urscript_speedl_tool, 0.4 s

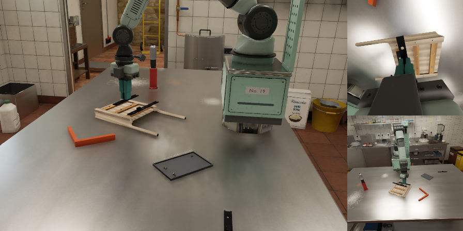R -171 365 1134, 1 100 0, -87 1 49, 7. Camera 469, 1 36 93, 100 -3 0

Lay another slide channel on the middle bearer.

speedl(in_tool([-0.114, 0.077, 0.069, 0.00, -0.01, 0.08]), a=5)
rq_move(255)
